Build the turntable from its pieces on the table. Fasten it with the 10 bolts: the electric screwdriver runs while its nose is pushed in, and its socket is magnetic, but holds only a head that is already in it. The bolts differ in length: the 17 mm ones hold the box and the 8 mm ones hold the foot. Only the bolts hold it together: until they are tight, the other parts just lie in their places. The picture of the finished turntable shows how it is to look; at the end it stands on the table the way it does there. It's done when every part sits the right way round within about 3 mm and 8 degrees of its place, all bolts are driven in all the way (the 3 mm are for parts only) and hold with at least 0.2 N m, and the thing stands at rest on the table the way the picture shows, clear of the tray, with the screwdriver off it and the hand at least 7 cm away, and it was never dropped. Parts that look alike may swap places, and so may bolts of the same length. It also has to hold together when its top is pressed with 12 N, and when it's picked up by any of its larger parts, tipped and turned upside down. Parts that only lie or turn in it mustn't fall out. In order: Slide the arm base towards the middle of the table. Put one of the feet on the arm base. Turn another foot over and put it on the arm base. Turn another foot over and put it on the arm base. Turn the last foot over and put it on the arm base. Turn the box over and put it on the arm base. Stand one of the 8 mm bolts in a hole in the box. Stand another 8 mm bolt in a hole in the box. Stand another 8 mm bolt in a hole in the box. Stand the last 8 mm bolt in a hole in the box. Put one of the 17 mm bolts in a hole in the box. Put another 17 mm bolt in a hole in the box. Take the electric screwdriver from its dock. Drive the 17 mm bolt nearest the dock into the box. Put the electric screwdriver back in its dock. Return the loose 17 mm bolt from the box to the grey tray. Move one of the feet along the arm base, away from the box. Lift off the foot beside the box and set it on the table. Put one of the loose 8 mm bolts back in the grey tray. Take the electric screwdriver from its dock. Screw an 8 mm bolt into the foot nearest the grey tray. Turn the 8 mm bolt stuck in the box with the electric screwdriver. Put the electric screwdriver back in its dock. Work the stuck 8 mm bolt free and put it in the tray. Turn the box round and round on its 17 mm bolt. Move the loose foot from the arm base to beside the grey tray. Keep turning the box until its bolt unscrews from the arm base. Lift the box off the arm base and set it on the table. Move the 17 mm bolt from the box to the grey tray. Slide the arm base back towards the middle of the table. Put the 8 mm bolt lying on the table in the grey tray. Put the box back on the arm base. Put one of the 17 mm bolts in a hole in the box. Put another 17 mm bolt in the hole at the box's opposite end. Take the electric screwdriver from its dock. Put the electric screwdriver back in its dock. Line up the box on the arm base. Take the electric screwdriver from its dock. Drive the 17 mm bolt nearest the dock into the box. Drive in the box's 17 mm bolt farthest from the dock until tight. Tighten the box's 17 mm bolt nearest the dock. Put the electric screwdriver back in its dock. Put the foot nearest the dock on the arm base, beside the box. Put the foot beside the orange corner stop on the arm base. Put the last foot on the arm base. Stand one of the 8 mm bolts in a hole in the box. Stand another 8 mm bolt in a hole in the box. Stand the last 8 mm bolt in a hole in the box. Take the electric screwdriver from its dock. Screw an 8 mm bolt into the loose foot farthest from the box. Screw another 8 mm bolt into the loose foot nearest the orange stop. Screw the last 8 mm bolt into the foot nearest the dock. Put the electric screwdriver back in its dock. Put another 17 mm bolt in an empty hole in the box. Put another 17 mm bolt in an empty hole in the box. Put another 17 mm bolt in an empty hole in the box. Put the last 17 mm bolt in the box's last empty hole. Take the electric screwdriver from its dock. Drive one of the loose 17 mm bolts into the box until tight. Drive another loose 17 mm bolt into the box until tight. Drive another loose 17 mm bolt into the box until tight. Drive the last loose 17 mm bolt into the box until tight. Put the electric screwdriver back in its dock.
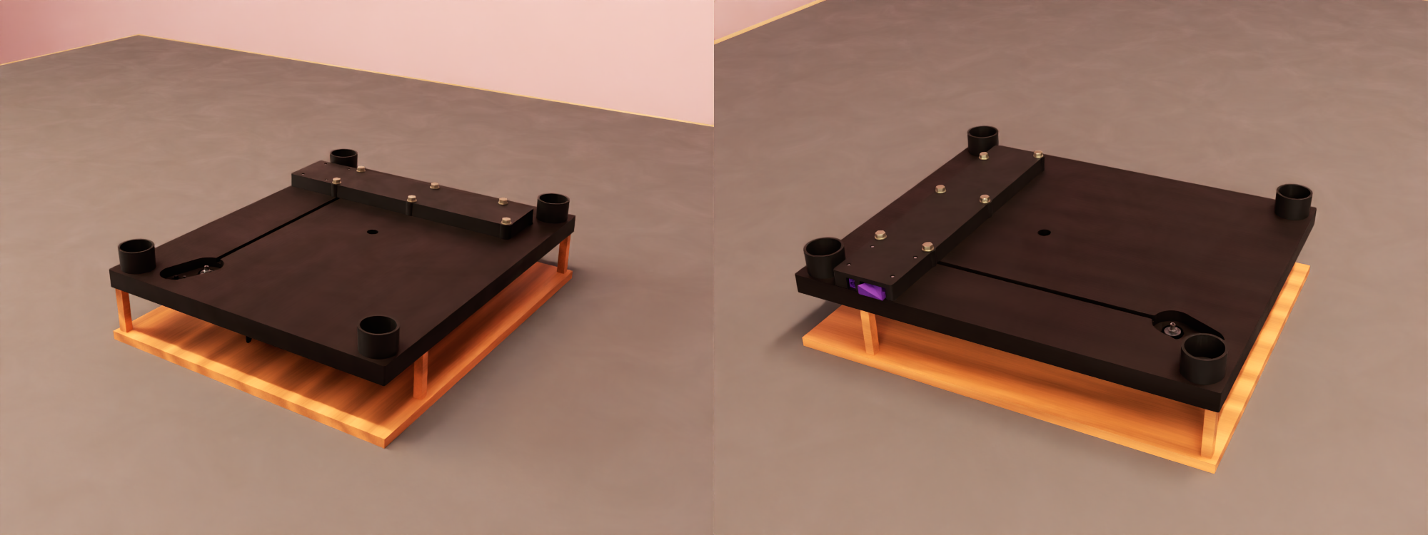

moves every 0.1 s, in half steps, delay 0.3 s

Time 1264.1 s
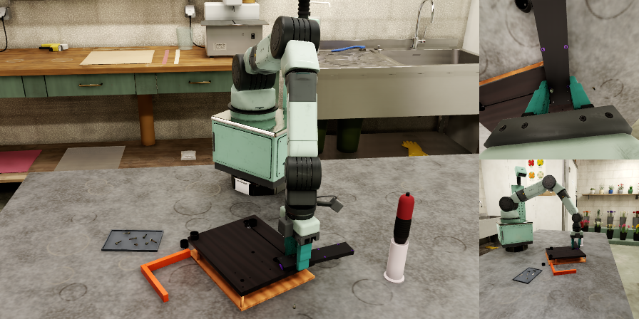C524 R539667474500600502551502414041e537547527

R497498499497462499500
R498498501499462498500
R498500501497462499500
R498500501497462499500
